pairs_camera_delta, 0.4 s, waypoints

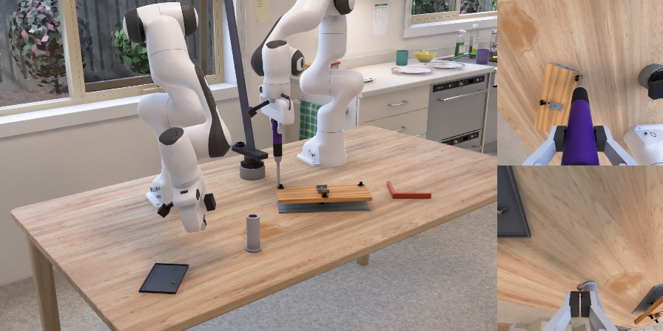R -130 164 1642, 26 87 43, 5 -46 89, 2. L 96 -125 1965, 2 95 32, -36 -29 89, 30. Camera 768, -2 -95 -31

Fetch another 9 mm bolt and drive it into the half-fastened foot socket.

R: position x=+42 y=-28 z=+58 rotation rx=+13.9 ry=+25.9 rz=+5.4 grip=-2 | L: position x=+4 y=+0 z=+2 rotation rx=-0.2 ry=+0.0 rz=+0.3 grip=-30
